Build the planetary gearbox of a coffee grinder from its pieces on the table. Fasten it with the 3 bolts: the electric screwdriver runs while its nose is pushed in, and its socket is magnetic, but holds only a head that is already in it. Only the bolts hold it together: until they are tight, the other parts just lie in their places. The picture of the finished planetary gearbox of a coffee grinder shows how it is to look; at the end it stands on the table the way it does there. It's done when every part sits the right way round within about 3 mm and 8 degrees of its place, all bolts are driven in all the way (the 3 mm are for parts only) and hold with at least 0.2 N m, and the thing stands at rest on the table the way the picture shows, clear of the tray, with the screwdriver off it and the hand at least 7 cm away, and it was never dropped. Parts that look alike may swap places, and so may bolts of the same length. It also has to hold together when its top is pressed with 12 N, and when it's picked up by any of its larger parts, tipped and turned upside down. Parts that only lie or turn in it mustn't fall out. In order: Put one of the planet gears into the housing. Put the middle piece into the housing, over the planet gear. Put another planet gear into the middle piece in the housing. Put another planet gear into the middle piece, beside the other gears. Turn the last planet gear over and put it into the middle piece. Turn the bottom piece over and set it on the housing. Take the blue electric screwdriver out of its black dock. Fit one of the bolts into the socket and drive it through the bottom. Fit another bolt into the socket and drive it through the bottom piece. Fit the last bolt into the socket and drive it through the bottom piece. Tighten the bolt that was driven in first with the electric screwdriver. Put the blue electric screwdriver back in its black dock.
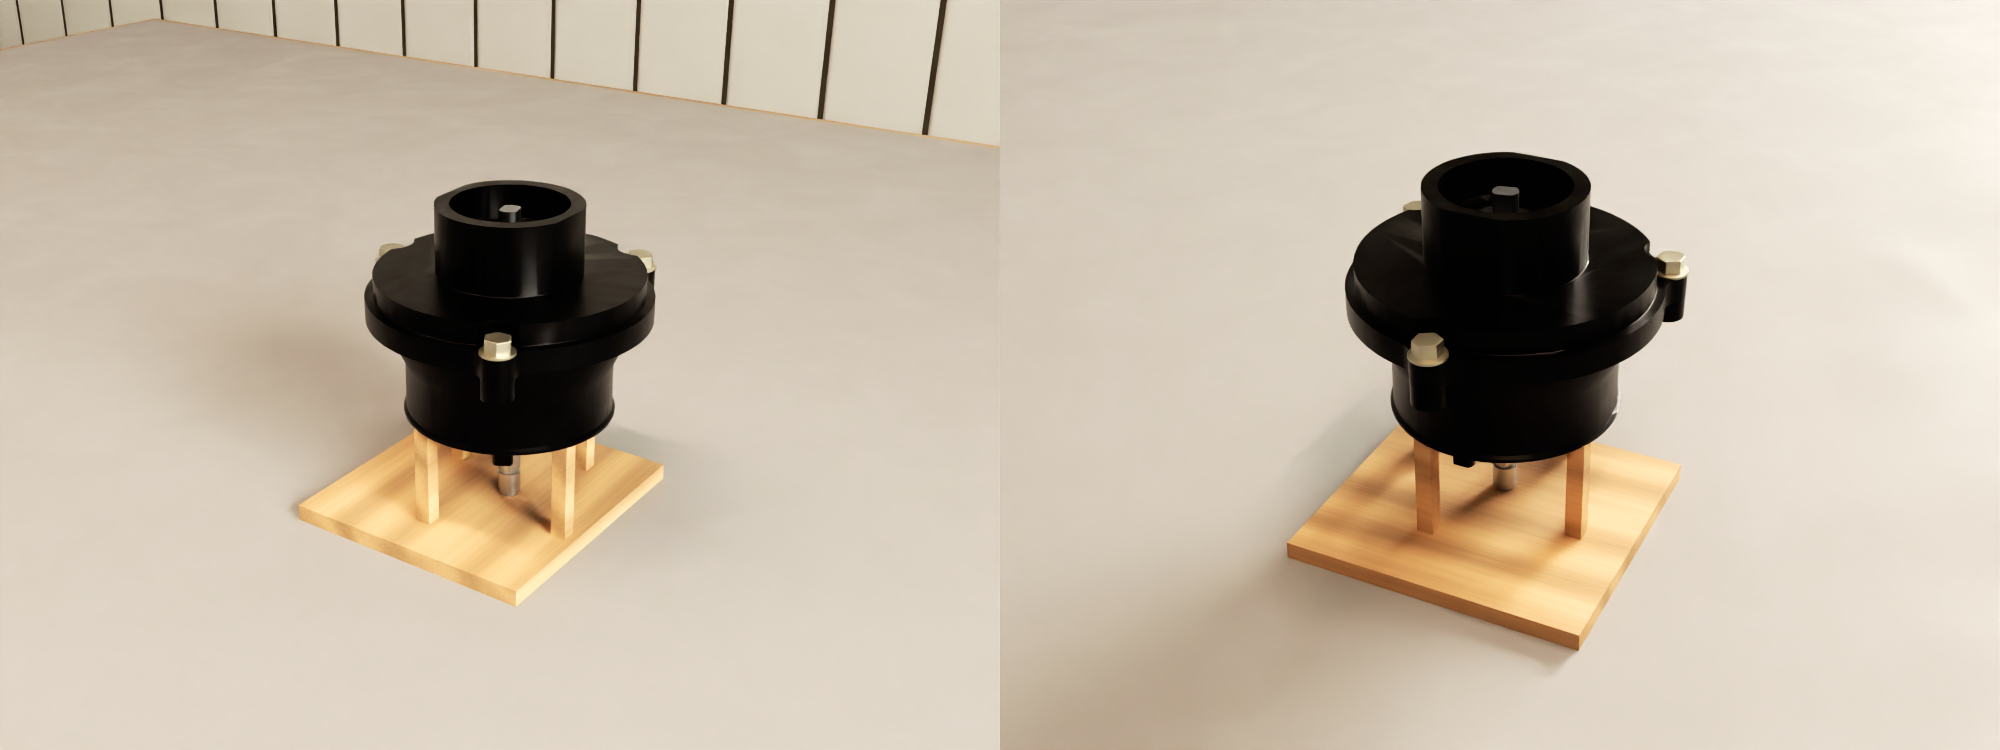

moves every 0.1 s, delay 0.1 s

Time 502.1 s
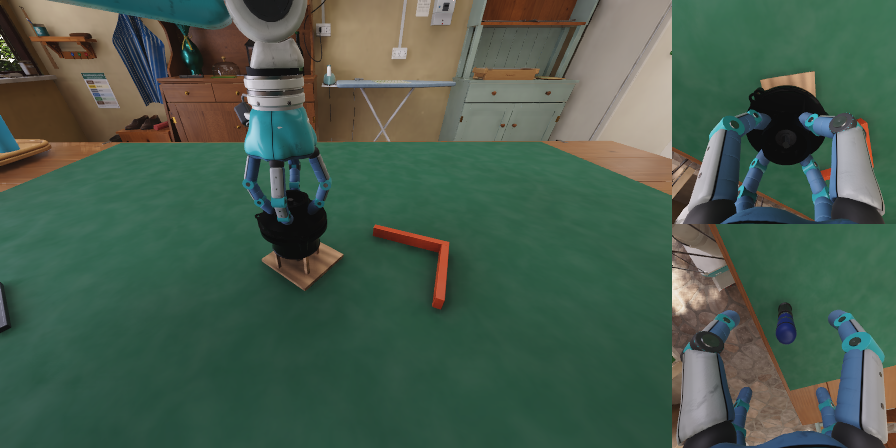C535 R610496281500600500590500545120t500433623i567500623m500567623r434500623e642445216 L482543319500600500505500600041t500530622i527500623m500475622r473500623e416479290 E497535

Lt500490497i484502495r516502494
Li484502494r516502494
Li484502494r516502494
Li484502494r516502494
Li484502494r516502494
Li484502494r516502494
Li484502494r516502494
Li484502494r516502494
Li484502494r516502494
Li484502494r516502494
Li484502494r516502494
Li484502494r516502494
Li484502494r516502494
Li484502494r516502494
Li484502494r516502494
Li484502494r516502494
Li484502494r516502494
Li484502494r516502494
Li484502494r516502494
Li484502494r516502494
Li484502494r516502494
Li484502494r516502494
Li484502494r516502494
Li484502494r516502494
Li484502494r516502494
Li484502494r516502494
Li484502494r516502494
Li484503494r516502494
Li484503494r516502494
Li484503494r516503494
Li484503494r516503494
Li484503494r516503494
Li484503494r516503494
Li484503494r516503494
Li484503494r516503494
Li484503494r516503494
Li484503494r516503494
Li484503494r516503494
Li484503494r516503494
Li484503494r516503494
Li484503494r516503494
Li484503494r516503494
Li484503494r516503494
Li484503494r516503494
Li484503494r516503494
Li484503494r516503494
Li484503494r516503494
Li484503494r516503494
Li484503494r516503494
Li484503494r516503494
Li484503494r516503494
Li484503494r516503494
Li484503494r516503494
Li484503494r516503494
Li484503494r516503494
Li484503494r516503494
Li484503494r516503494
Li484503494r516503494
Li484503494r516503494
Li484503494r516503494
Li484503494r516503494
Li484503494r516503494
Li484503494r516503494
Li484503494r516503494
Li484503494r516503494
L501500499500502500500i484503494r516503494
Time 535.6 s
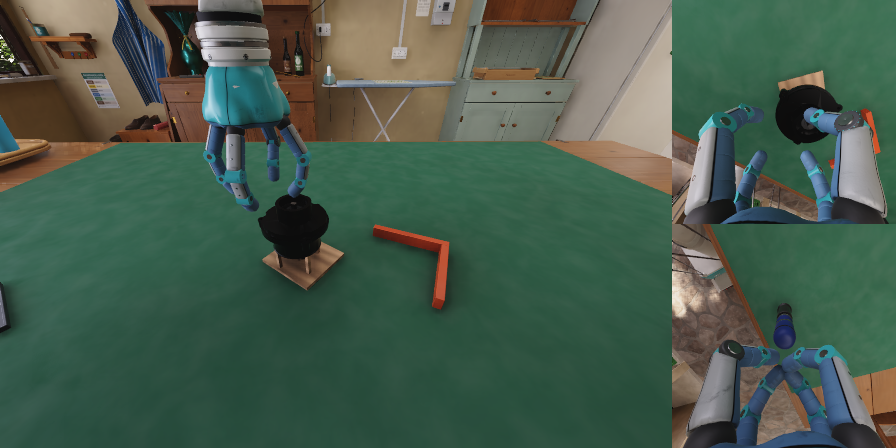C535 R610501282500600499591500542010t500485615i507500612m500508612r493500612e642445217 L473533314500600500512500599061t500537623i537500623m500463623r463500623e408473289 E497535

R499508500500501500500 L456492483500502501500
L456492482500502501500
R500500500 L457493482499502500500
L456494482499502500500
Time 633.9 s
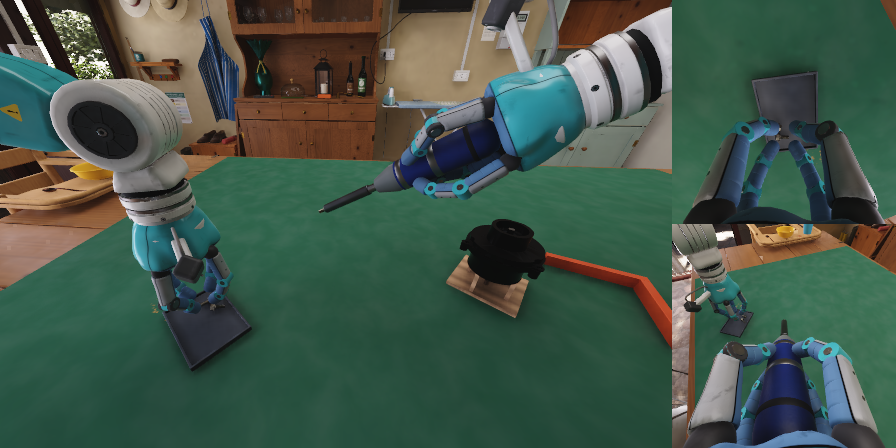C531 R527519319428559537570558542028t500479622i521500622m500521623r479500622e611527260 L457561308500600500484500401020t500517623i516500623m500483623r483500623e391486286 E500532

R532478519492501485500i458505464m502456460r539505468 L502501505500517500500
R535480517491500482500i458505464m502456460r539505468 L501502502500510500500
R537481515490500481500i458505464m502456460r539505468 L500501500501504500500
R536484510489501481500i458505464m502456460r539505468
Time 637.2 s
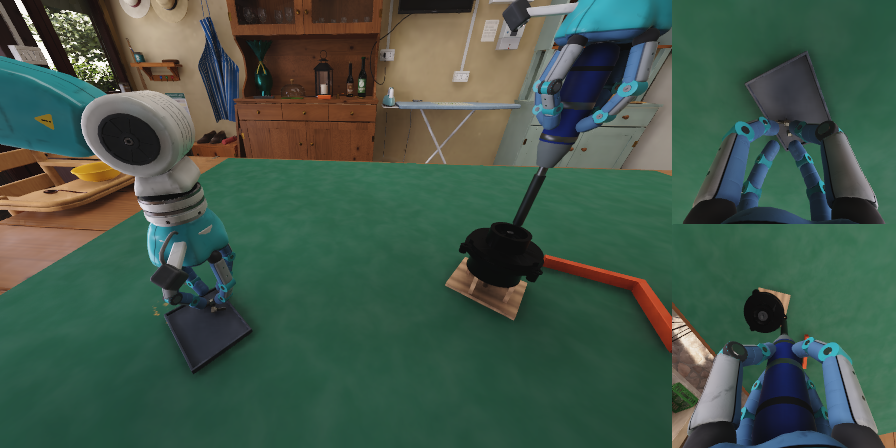C531 R572510332500600500597500526028t500479622i521500622m500521623r479500622e622473282 L457564311500600500458500409020t500517623i516500623m500483623r483500623e393486287 E500532

Ri458505464m502456460r539505468
Ri458505464m502456460r539505468
Ri458505464m502456460r539505468
Ri458505464m502456460r539505468
Ri458505464m502456460r539505468
Ri458505464m502456460r539505468
Ri458505464m502456460r539505468
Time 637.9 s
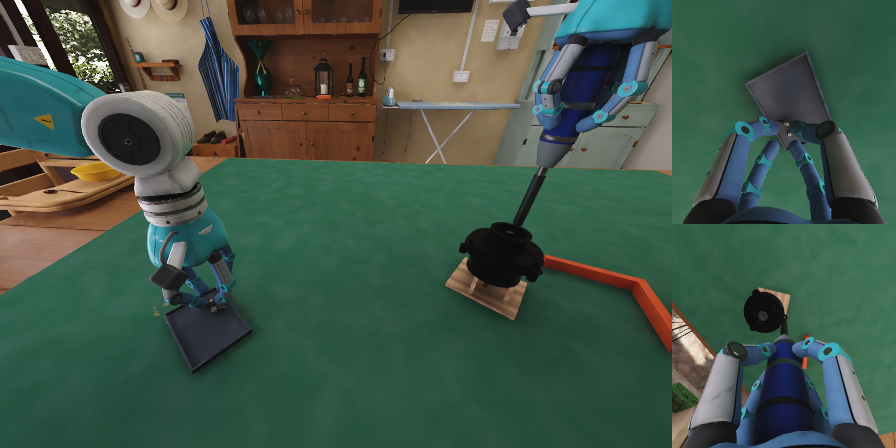C531 R572510332500600500597500526028t500479622i521500622m500521623r479500622e622473282 L457564311500600500458500409020t500517623i516500623m500483623r483500623e393486287 E500532

Ri458505464m502456460r539505468
Ri458505464m502456460r539505468
Ri458505464m502456460r539505468
Ri458505464m502456460r539505468
Ri458505464m502456460r539505468
Ri458505464m502456460r539505468
Ri458505464m502456460r539505468
Ri458505464m502456460r539505468
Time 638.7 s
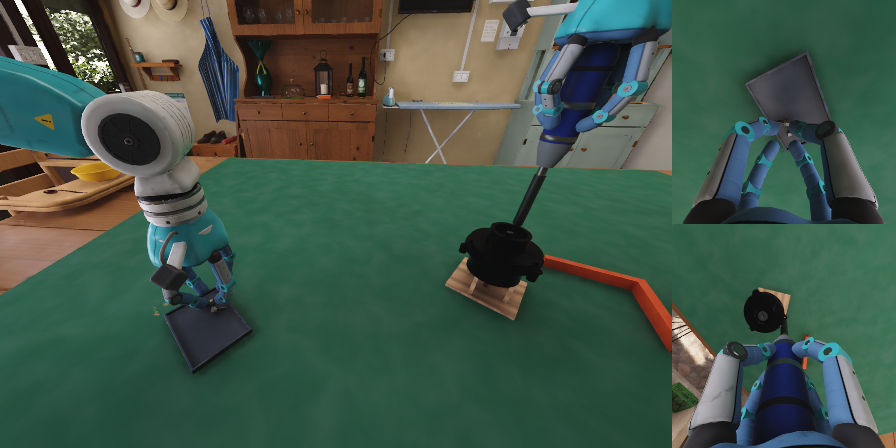C531 R572510332500600500597500526028t500479622i521500622m500521623r479500622e622473281 L457564311500600500458500409020t500517623i516500623m500483623r483500623e393486287 E500532

Ri458505464m502456460r539505468
Ri458505464m502456460r539505468
Ri458505464m502456460r539505468
Ri458505464m502456460r539505468
Ri458505464m502456460r539505468
Ri458505464m502456460r539505468
R499498500i458505464m502456460r539505468
R498499501i458505464m502456460r539505468e499494501
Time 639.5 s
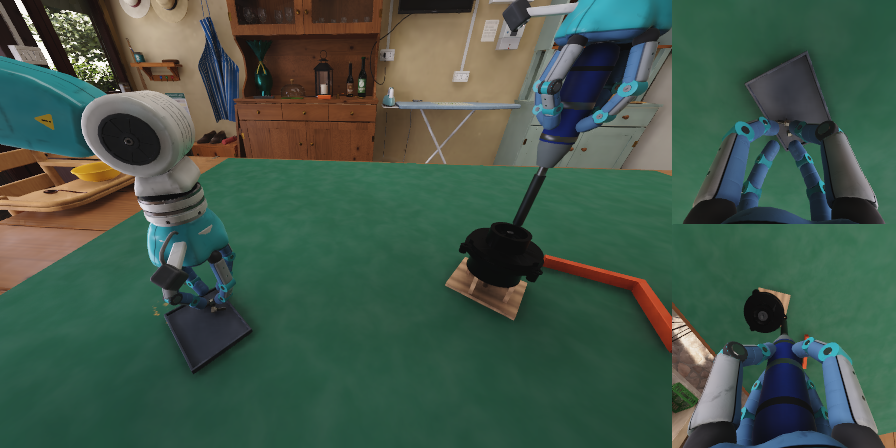C531 R572510332500600500597500526028t500479622i521500622m500521623r479500622e622473281 L457564311500600500458500409020t500517623i516500623m500483623r483500623e393486287 E500532

R498499501i458505464m502456460r539505468
R499498501i458505464m502456460r539505468e499494501
Ri458505464m502456460r539505468
Ri458505464m502456460r539505468
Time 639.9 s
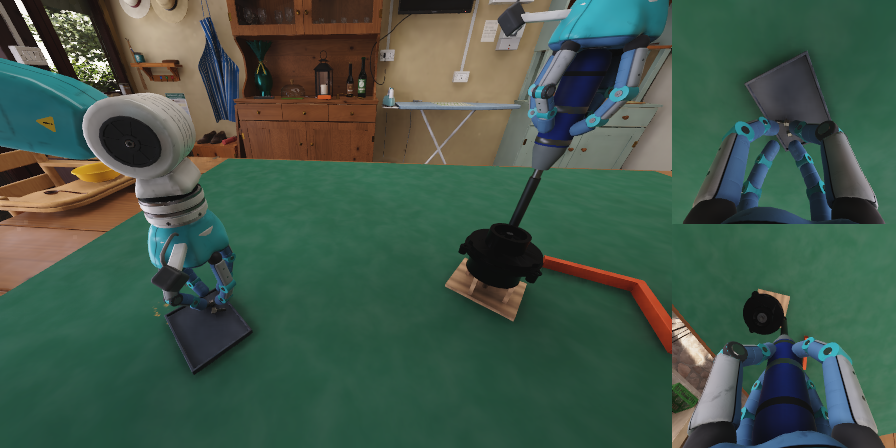C531 R572512333500600499597500526028t500479622i521500622m500521623r479500622e621472282 L457564311500600500458500409020t500517623i516500623m500483623r483500623e393487287 E500532

Ri458505464m502456460r539505468
Ri458505464m502456460r539505468
Ri458505464m502456460r539505468
Ri458505464m502456460r539505468
Ri458505464m502456460r539505468
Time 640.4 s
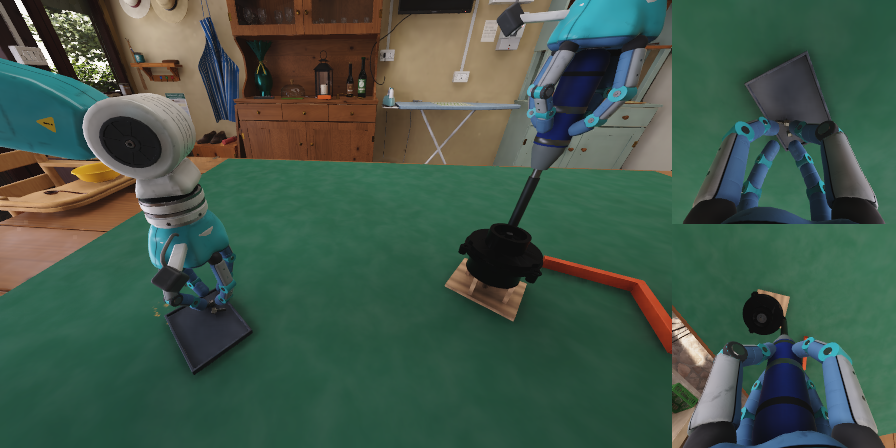C531 R572512333500600500597500526028t500479622i521500622m500521623r479500622e621471282 L457564311500600500458500409020t500517623i516500623m500483623r483500623e393487287 E500532

Ri458505464m502456460r539505468
Ri458505464m502456460r539505468
Ri458505464m502456460r539505468
Ri458505464m502456460r539505468
Ri458505464m502456460r539505468
Ri458505464m502456460r539505468
Ri458505464m502456460r539505468
Ri458505464m502456460r539505468
Ri458505464m502456460r539505468
Ri458505464m502456460r539505468
Ri458505464m502456460r539505468
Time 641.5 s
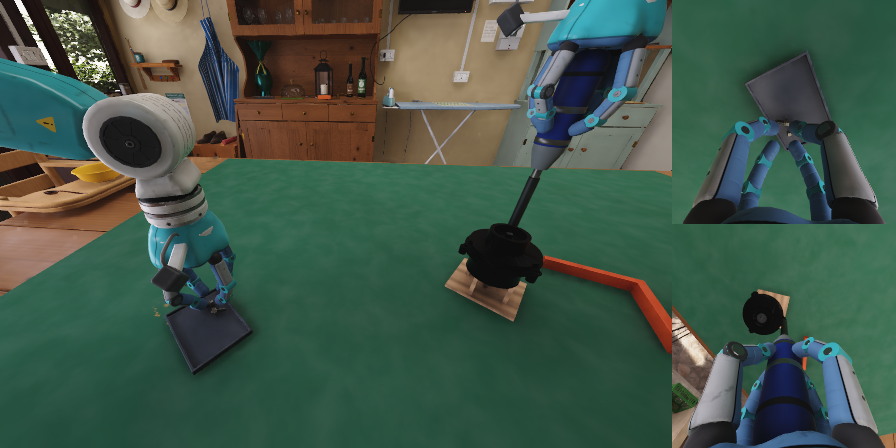C531 R572512333500600500597500526028t500479622i521500622m500521623r479500622e621472282 L457564311500600500458500409020t500517623i516500623m500483623r483500623e393487287 E500532

Ri458505464m502456460r539505468
Ri458505464m502456460r539505468
Ri458505464m502456460r539505468
Ri458505464m502456460r539505468
Ri458505464m502456460r539505468
Ri458505464m502456460r539505468
Ri458505464m502456460r539505468
Ri458505464m502456460r539505468
Ri458505464m502456460r539505468
Ri458505464m502456460r539505468
Ri458505464m502456460r539505468
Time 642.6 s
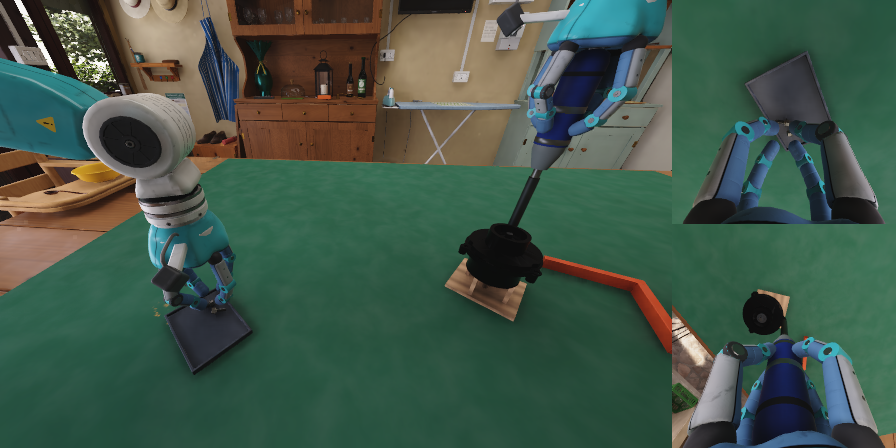C531 R572512333500600500597500526028t500479622i521500622m500521623r479500622e621472282 L457564311500600500458500409020t500517623i516500623m500483623r483500623e393487287 E500532

Ri458505464m502456460r539505468
Ri458505464m502456460r539505468
Ri458505464m502456460r539505468
Ri458505464m502456460r539505468
Ri458505464m502456460r539505468
Ri458505464m502456460r539505468
Ri458505464m502456460r539505468
Ri458505464m502456460r539505468
Ri458505464m502456460r539505468
Ri458505464m502456460r539505468
Ri458505464m502456460r539505468
Ri458505464m502456460r539505468
Ri458505464m502456460r539505468
Ri458505464m502456460r539505468
Ri458505464m502456460r539505468
Ri458505464m502456460r539505468
R500499499i458505464m502456460r539505468
R500500499i458505464m502456460r539505468
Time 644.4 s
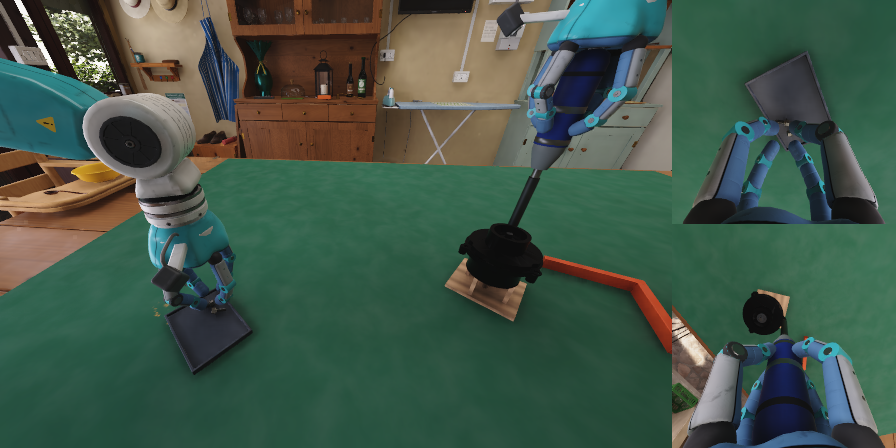C531 R572512333500600500597500526028t500479622i521500622m500521623r479500622e621472282 L457564311500600500458500409020t500517623i516500623m500483623r483500623e393487287 E500532

R500500499i458505464m502456460r539505468
R499500499i458505464m502456460r539505468
R499501499i458505464m502456460r539505468
R500497499i458505464m502456460r539505468
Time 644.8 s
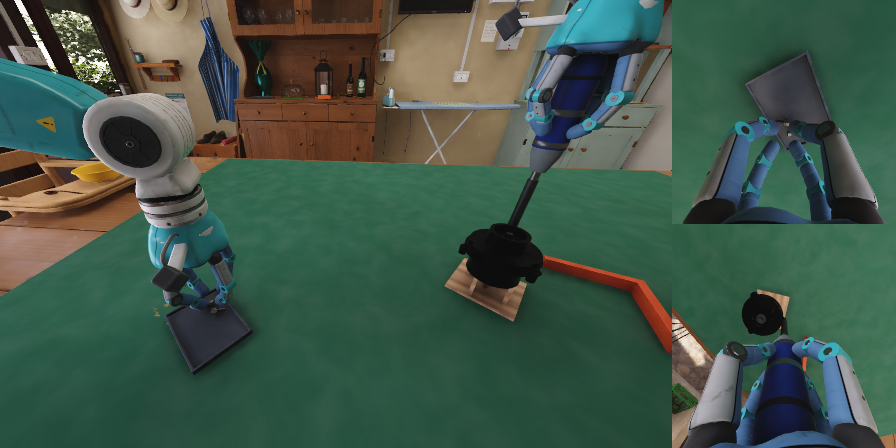C531 R572513333500600500597500526028t500479622i521500622m500521623r479500622e621472282 L457564311500600500458500409020t500517623i516500623m500483623r483500623e393487287 E500532

Ri458505464m502456461r539505468
Ri458505464m502456460r539505468
Ri458505464m502456460r539505468
Ri458505464m502456460r539505468
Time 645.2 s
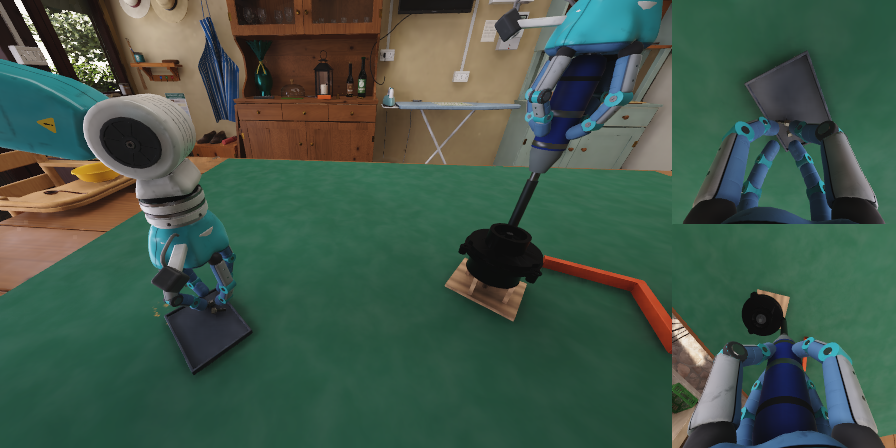C531 R572513333500600499597500526028t500479622i521500622m500521623r479500622e621472282 L457564311500600500458500409020t500517623i516500623m500483623r483500623e393487287 E500532

Ri458505464m502456460r539505468
Ri458505464m502456460r539505468
Ri458505464m502456460r539505468
Ri458505464m502456460r539505468
Ri458505464m502456460r539505468
Ri458505464m502456460r539505468
Ri458505464m502456460r539505468
Ri458505464m502456460r539506468
Ri458505464m502456460r539506468
Ri458505464m502456460r539506468
Ri458505464m502456460r539506468
Ri458505464m502456460r539506468
Ri458505464m502456460r539506468
Ri458505464m502456460r539506468
Ri458505464m502456460r539506468
Ri458505464m502456460r539506468
Ri458505464m502456460r539506468
Ri458505464m502456460r539506468
Ri458505464m502456460r539506468
Ri458505464m502456460r539506468
Ri458505464m502456460r539506468
Ri458505464m502456460r539506468
Ri458505464m502456460r539506468
Ri458505464m502456460r539506468
Ri458505464m502456460r539506468
Ri458505464m502456460r539506468
Ri458505464m502456460r539506468
Ri458505464m502456460r539506468
Ri458505464m502456460r539506468
Ri458505464m502456460r539506468
Ri458505464m502456460r539506468
Ri458505464m502456460r539506468
Ri458505464m502456460r539506468
Ri458505464m502456460r539506468
Ri458505464m502456460r539506468
Ri458505464m502456460r539506468
Ri458505464m502456460r539506468
Ri458505464m502456460r539506468
Ri458505464m502456460r539506468
Ri458505464m502456460r539506468
Ri458505464m502456460r539506468
Ri458505464m502456460r539506468
R499498498i458505464m502456460r539506468
Ri458505464m502456460r539506468
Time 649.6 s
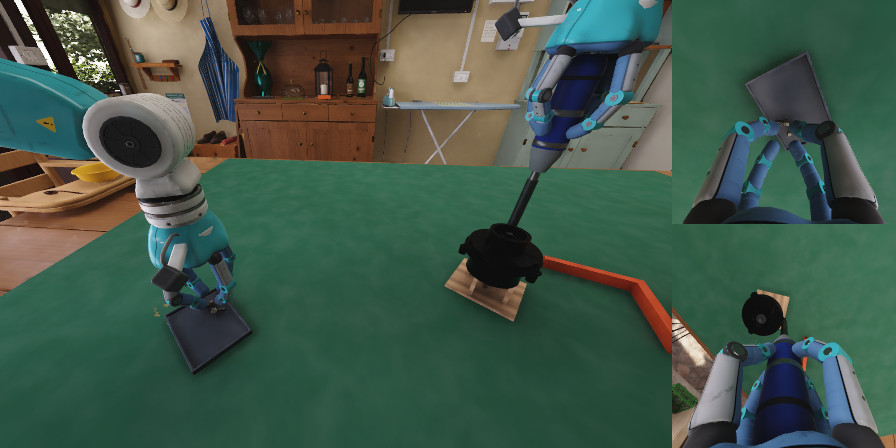C531 R572513333500600500597500526028t500479622i521500622m500521623r479500622e621472282 L457564311500600500458500409020t500517623i516500623m500483623r483500623e393487287 E500532

R500499498i458505464m502456460r539506468
Ri458505464m502456460r539506468
Ri458505464m502456461r539506468
Ri458505464m502456461r539506468
R501498499i458505464m502456461r539506468
Ri458505464m502456461r539506468
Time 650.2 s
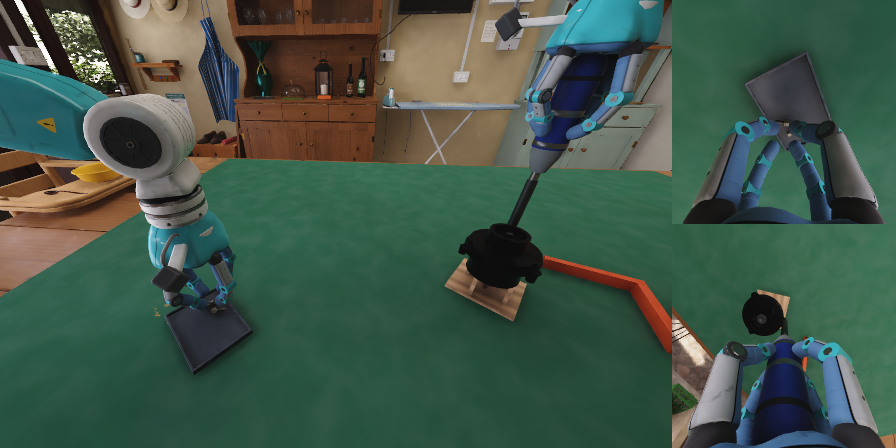C531 R571513333500600500597500526028t500479622i521500622m500521623r479500622e621472282 L457564311500600500458500409020t500517623i516500623m500483623r483500623e393487287 E500532

R500498500i458505464m502456460r539506468
R499498499i458505464m502456460r539506468
Ri458505464m502456461r539506468
R499497498i458505464m502457461r539506468
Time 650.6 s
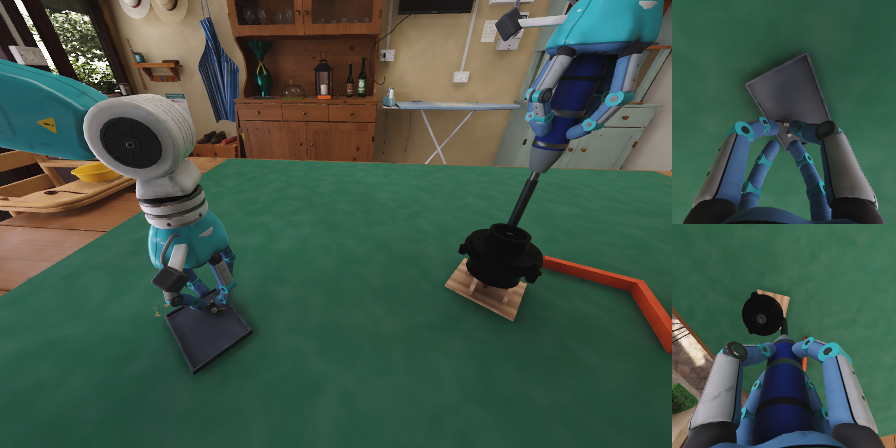C531 R572513333500600500597500526028t500479622i521500622m500521623r479500622e621472282 L457564311500600500458500409020t500517623i516500623m500483623r483500623e393487287 E500532

Ri458505464m502456461r539506468
R500497499i458505464m502456460r539506468
Ri458505464m502456460r539506468
Ri458505464m502456461r539506468
Ri458505464m502456461r539506468
Ri458505464m502456460r539506468
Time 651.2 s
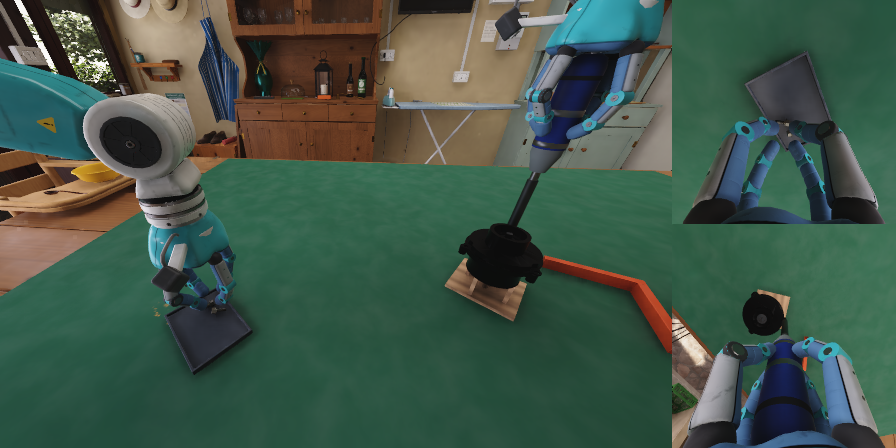C531 R571513333500600500597500526028t500479622i521500622m500521623r479500622e621472282 L457564311500600500458500409020t500517623i516500623m500483623r483500623e393487287 E500532

Ri458505464m502456460r539506468
Ri458505464m502456460r539506468
Ri458505464m502456461r539506468
Ri458505464m502456461r539506468
Ri458505464m502456460r539506468
Ri458505464m502456460r539506468
Ri458505464m502456460r539506468
Ri458505464m502456461r539506468
Ri458505464m502456461r539506468
Ri458505464m502456460r539506468
Ri458505464m502456460r539506468
R500498499i458505464m502456460r539506468
Ri458505464m502456461r539506468
Ri458505464m502456461r539506468
Ri458505464m502456460r539506468
Ri458505464m502456460r539506468
Ri458505464m502456460r539506468
Ri458505464m502456461r539506468
Ri458505464m502456461r539506468
Ri458505464m502456461r539506468
Ri458505464m502456460r539506468
Ri458505464m502456460r539506468
Ri458505464m502456461r539506468
Ri458505464m502456461r539506468
Ri458505464m502456460r539506468
Ri458505464m502456460r539506468
Ri458505464m502456460r539506468
Ri458505464m502456461r539506468
Ri458505464m502456461r539506468
Ri458505465m502456461r539506468
Ri458505464m502456460r539506468
Ri458505464m502456460r539506468
Ri458505464m502456460r539506468
Ri458505464m502456461r539506468
Ri458505464m502456461r539506468
Ri458505465m502456461r539506468
Ri458505464m502456460r539506468
Ri458505464m502456460r539506468
Ri458505464m502456461r539506468
Ri458505464m502456461r539506468
Ri458505465m502456461r539506468
Ri458505464m502456460r539506468
R501498499i458505464m502456460r539506468
Ri458505464m502456461r539506468
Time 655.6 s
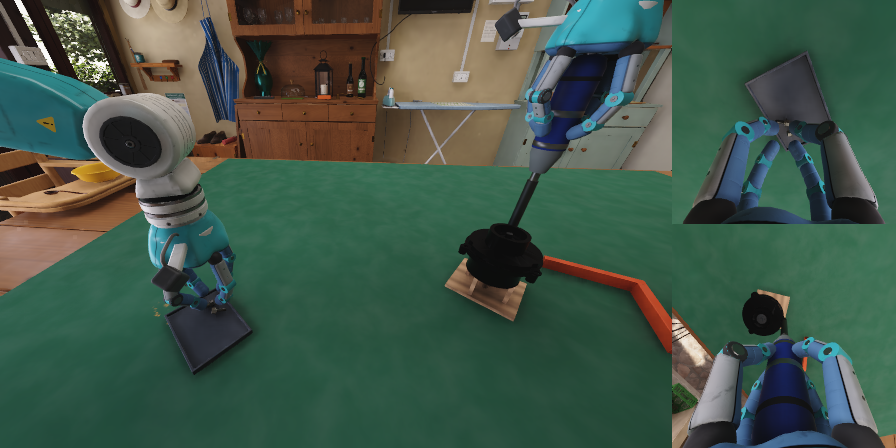C531 R571513333500600500597500526028t500479622i521500622m500521623r479500622e621472282 L457564311500600500458500409020t500517623i516500623m500483623r483500623e393487287 E500532

R501499499i458505464m502456461r539506468
Ri458505464m502456460r539506468
R500498499i458505464m502456460r539506468
R499498499i458505464m502456460r539506468
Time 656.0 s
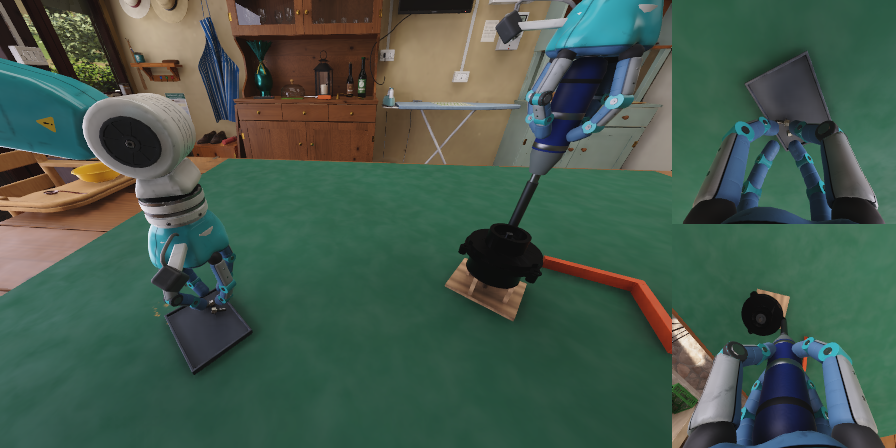C531 R572513333500600500597500526028t500479622i521500622m500521623r479500622e622472282 L457564311500600500458500409020t500517623i516500623m500483623r483500623e393487287 E500532

R499499499i458505465m502456461r539506468
R499499498i458505464m502456461r539506468
Ri458505464m502456460r539506468
R500498498i458505464m502456460r539506468
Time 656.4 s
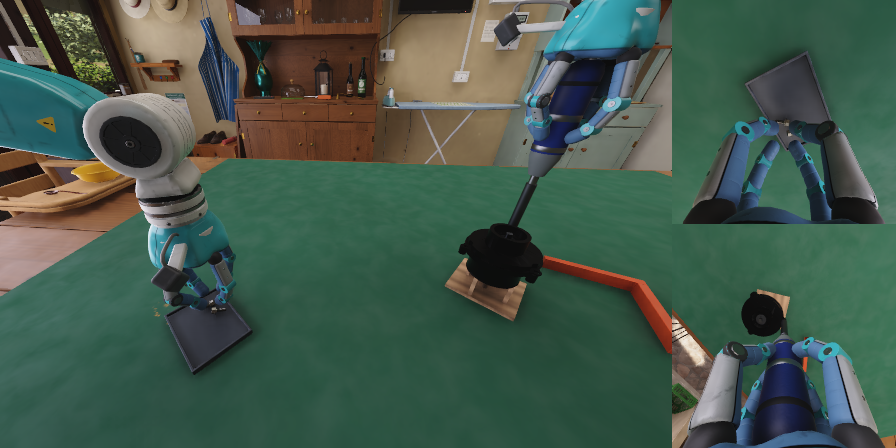C531 R572514333500600500597500526028t500479622i521500622m500521623r479500622e621473282 L457564311500600500458500409020t500517623i516500623m500483623r483500623e393487287 E500532

R501498498i458505465m502456461r539506468
R500499499i458505464m502456461r539506468
Ri458505465m502456461r539506468
Ri458505464m502456460r539506468
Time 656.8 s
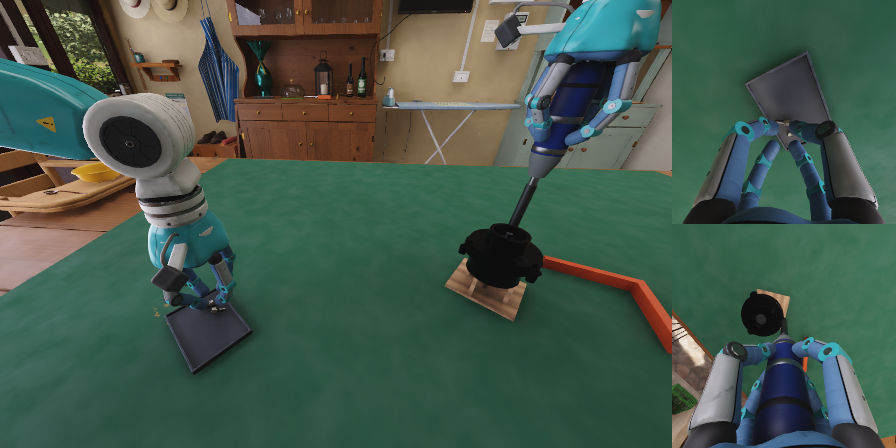C531 R572514333500600500597500526028t500479622i521500622m500521623r479500622e622473282 L457564311500600500458500409020t500517623i516500623m500483623r483500623e393487287 E500532

Ri458505464m502456460r539506468
Ri458505465m502456461r539506468
Ri458505464m502456461r539506468
Ri458505465m502456461r539506468
Ri458505464m502456460r539506468
Ri458505464m502456460r539506468
Ri458505465m502456461r539506468
Ri458505464m502456461r539506468
Ri458505465m502456461r539506468
Ri458505464m502456460r539506468
Ri458505464m502456460r539506468
Ri458505465m502456461r539506468
Ri458505465m502456461r539506468
Ri458505465m502456461r539506468
Ri458505464m502456460r539506468
Ri458505464m502456460r539506468
Ri458505465m502456461r539506468
Ri458505465m502456461r539506468
Ri458505465m502456461r539506468
Ri458505464m502456460r539506468
Ri458505464m502456460r539506468
Ri458505465m502456461r539506468
Ri458505465m502456461r539506468
Ri458505465m502456461r539506468
Ri458505464m502456460r539506468
Ri458505464m502456460r539506468
Ri458505465m502456461r539506468
Ri458505465m502456461r539506468
Ri458505465m502456461r539506468
Ri458505464m502456460r539506468
Ri458505464m502456460r539506468
Ri458505465m502456461r539506468
Ri458505465m502456461r539506468
Ri458505465m502456461r539506468
Ri458505465m502456461r539506468
Ri458505464m502456460r539506468
Ri458505464m502456460r539506468
Ri458505465m502456461r539506468
Ri458505465m502456461r539506468
Ri458505465m502456461r539506468
Ri458505465m502456461r539506468
Ri458505465m502456461r539506468
Ri458505465m502456461r539506468
Ri458505465m502456461r539506468
Ri458505465m502456461r539506468
Ri458505465m502456461r539506468
Ri458505465m502456461r539506468
Ri458505465m502456461r539506468
Ri458505465m502456461r539506468
Ri458505465m502456461r539506468
Ri458505465m502456461r539506468
Ri458505465m502456461r539506468
Ri458505465m502456461r539506468
Ri458505465m502456461r539506468
Ri458505465m502456461r539506468
Ri458505465m502456461r539506468
Ri458505465m502456461r539506468
Ri458505465m502456461r539506468
Ri458505465m502456461r539506468
Ri458505465m502456461r539506468
Ri458505465m502456461r539506468
Ri458505465m502456461r539506468
Ri458505465m502456461r539506468
Ri458505465m502456461r539506468
Ri458505465m502456461r539506468
Ri458505465m502456461r539506468
Ri458505465m502456461r539506468
Ri458505465m502456461r539506468
Ri458505465m502456461r539506468
Ri458505465m502456461r539506468
Ri458505465m502456461r539506468
Ri458505465m502456461r539506468
Ri458505465m502456461r539506468
Ri458505465m502456461r539506468
Ri458505465m502456461r539506468
Ri458505465m502456461r539506468
Ri458505465m502456461r539506468
Ri458505465m502456461r539506468
Ri458505465m502456461r539506468
Ri458505464m502456460r539506468
Ri458505464m502456460r539506468
Ri458505465m502456461r539506468
Ri458505465m502456461r539506468
Ri458505465m502456461r539506468
Ri458505464m502456460r539506468
Ri458505464m502456460r539506468
Ri458505465m502456461r539506468
R501498497i458505465m502456461r539506468
R502498496i458505465m502456461r539506468
Ri458505465m502456461r539506468
Ri458505465m502456461r539506468
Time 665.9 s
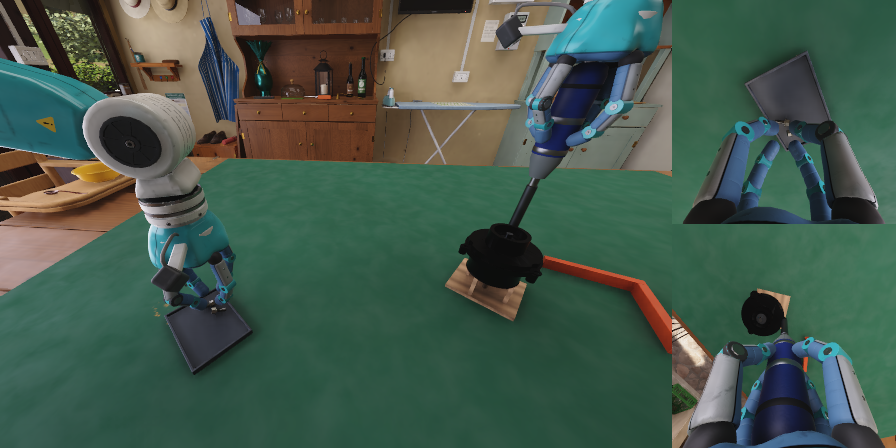C531 R572515332500600500597500526028t500479622i521500622m500521623r479500622e622473281 L457564311500600500458500409020t500517623i516500623m500483623r483500623e393487287 E500532

Ri458505465m502456461r539506468
R500498499499500499500i458505465m502456461r539506468
Ri458505465m502456461r539506468
Ri458505465m502456461r539506468
R500497499500500500500i458505465m502456461r539506468
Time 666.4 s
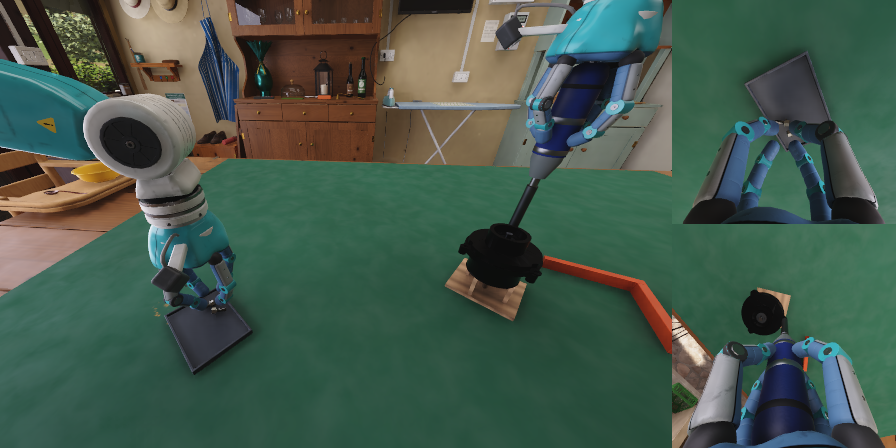C531 R572515332500600499597500526028t500479622i521500622m500521623r479500622e622473281 L457564311500600500458500409020t500517623i516500623m500483623r483500623e393487287 E500532

Ri458505465m502456461r539506468
Ri458505465m502456461r539506468
Ri458505465m502456461r539506468
Ri458505465m502456461r539506468
Ri458505465m502456461r539506468
R500498498i458505465m502456461r539506468
Ri458505465m502456460r539506468
Ri458505465m502456461r539506468
Ri458505465m502456461r539506468
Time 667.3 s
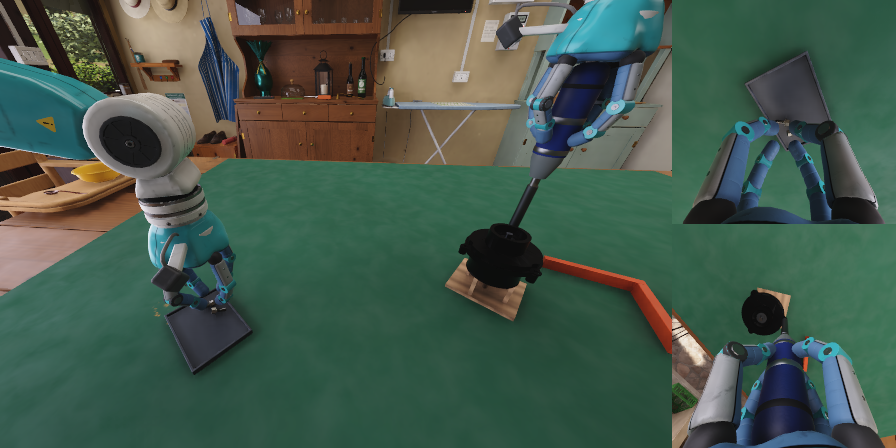C531 R572515332500600499597500526028t500479622i521500622m500521623r479500622e622473281 L457564311500600500458500409020t500517623i516500623m500483623r483500623e393487287 E500532

Ri458505465m502456461r539506468
Ri458505465m502456461r539506468
Ri458505465m502456461r539506468
Ri458505465m502456461r539506468
Ri458505465m502456461r539506468
Ri458505465m502456461r539506468
Ri458505465m502456461r539506468
Ri458505465m502456461r539506468
Ri458505465m502456461r539506468
Ri458505465m502456461r539506468
Ri458505465m502456461r539506468
Ri458505465m502456461r539506468
Ri458505465m502456461r539506468
Ri458505465m502456461r539506468
Ri458505465m502456461r539506468
Ri458505465m502456461r539506468
Ri458505465m502456461r539506468
Ri458505465m502456461r539506468
Ri458505465m502456461r539506468
Ri458505465m502456461r539506468
Ri459505465m502456461r539506468
Ri459505465m502456461r539506468
Ri459505465m502456461r539506468
Ri459505465m502456461r539506468
Ri459505465m502456460r539506467
Ri459505465m502456460r539506467
Ri459505465m502456461r539506468
Ri459505465m502456461r539506468
Ri459505466m502456461r539506468
Ri459505465m502456460r539506467
Ri459505465m502456460r539506467
Ri459505466m502456461r539506468
Ri459505465m502456461r539506468
Ri459505466m502456461r539506468
Ri459505465m502456460r539506467
Ri459505465m502456460r539506467
Ri459505466m502456461r539506468
Ri459505466m502456461r539506468
Ri459505466m502456461r539506468
Ri459505465m502456460r539506467
Ri459505465m502456460r539506467
Ri459505466m502456461r539506468
Ri459505466m502456461r539506468
Ri459505466m502456461r539506468
Ri459505465m502456460r539506467
Ri459505465m502456460r539506467
Ri459505466m502456461r539506468
Ri459505466m502456461r539506468
Ri459505466m502456461r539506468
Ri459505465m502456460r539506467
Ri459505465m502456460r539506467
R501497498i459505466m502456461r539506468
R502496497i459505466m502456461r539506468
Ri459505465m502456460r539506467
Ri459505465m502456460r539506467
Ri459505465m502456460r539506467
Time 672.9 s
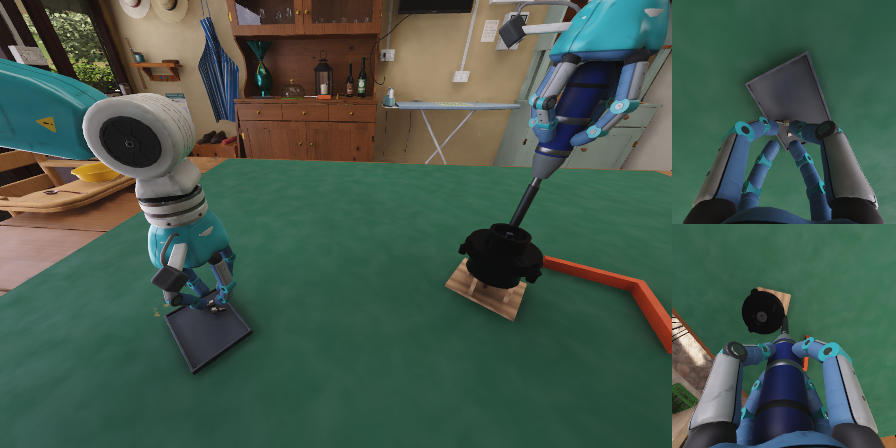C531 R573514331500600499597500526028t500479622i521500622m500520623r479500622e623473281 L457564311500600500458500409020t500517623i516500623m500483623r483500623e393487287 E500532

Ri459505466m502456460r539505467
Ri459505466m502456460r539505467
Ri459505466m502456460r539505467
Ri459505466m502456460r539505467
Ri459505466m502456460r539505467
Ri459505466m502456460r539505467
Ri459505466m502456460r539505467
Ri459505466m502456460r539505467
Ri459505466m502456460r539505467
Ri459505466m502456460r539505467
Ri459505466m502456460r539505467
Ri459505466m502456460r539505467
Ri459505466m502456460r539505467
Ri459505466m502456460r539505467
Ri459505466m502456460r539505467
Ri459505466m502456460r539505467
Ri459505466m502456460r539505467
Ri459505466m502456460r539505467
Ri459505466m502456460r539505467
Ri459505466m502456460r539505467
Ri459505466m502456460r539505467
Ri459505466m502456460r539505467
Ri459505466m502456460r539505467
Ri459505466m502456460r539505467
Ri459505466m502456460r539505467
Ri459505466m502456460r539505467
Ri459505466m502456460r539505467
Ri459505466m502456460r539505467
Ri459505466m502456460r540505467
Ri459505466m502456460r540505467
Ri459505466m502456460r540505467
Rt501528481i459505466m502456460r539505467
Ri459505466m502456460r540505467
Ri459505467m502456461r540505467
Ri459505467m502456461r540505467
Ri459505467m502456461r540505467
Ri459505467m502456461r540505467
Ri459505467m502456461r540505467
Ri459505467m502456461r540505467
Ri459505467m502456461r540505467
Ri459505467m502456461r540505467
Ri459505467m502456461r540505467
Ri459505467m502456461r540505467
Ri459505467m502456461r540505467
Ri459505467m502456461r540505467
Ri459505467m502456461r540505467
Ri459505467m502456461r540505467
Ri459505467m502456461r540505467
Ri459505467m502456461r540505467
Ri459505467m502456461r540505467
Ri459505467m502456461r540505467
Ri459505467m502456461r540505467
Rt501528482i459505467m502456461r540505467
Ri459505467m502456461r540505467
Ri459505467m502456461r540505467
Ri459505467m502456461r540505467
Ri459505467m502456461r540505467
Ri459505467m502456461r540505467
Ri459505467m502456461r540505467
Ri459505467m502456461r540506467
Ri459505467m502456461r540506467
Ri459505467m502456461r540506467
Ri459505467m502456461r540506467
R501497498i459505467m502456461r540506467
R502497497i459505467m502456461r540506467
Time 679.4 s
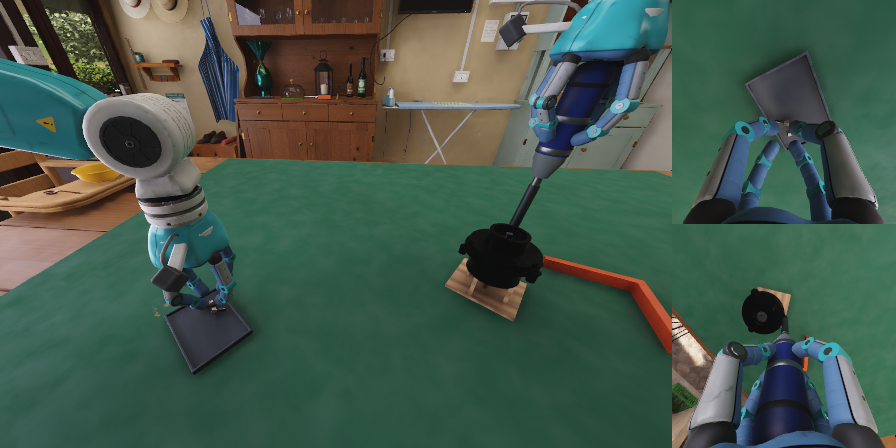C531 R573514332500600499597500526028t500480622i521500622m500521623r479500622e623473281 L457564311500600500458500409020t500517623i516500623m500483623r483500623e393487287 E500532

Ri459505467m502456461r540506467
Ri459505467m502456460r540506466
Ri459505467m502456461r540506467
Ri459505467m502456461r540506466
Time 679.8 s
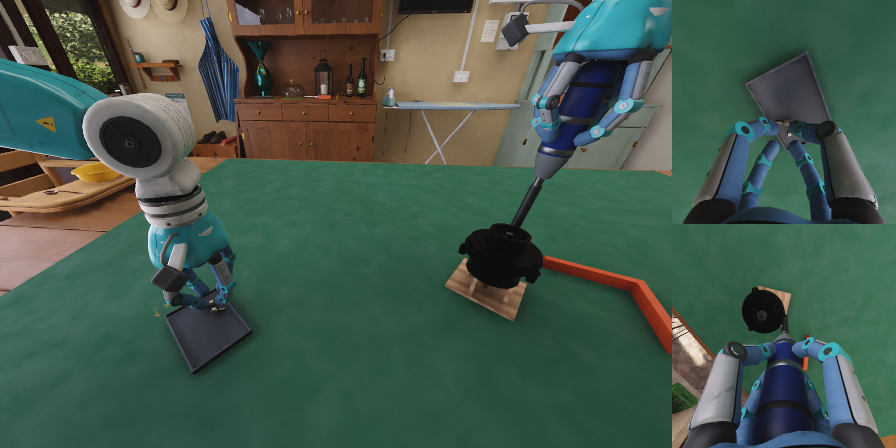C531 R573514331500600499597500526028t500480622i521500622m500521623r479500622e623473280 L457564311500600500458500409020t500517623i516500623m500483623r483500623e393487287 E500532

Ri459505467m502456461r540506466
Ri459506467m502456460r540506466
Ri459506467m502456460r540506466
R500498499i459506467m502456461r540506466
R500499498i459506467m502456461r540506466
R500500498i459506467m502456461r540506466
Ri459506467m502456460r540506466
R500499498i459506467m502456460r540506466
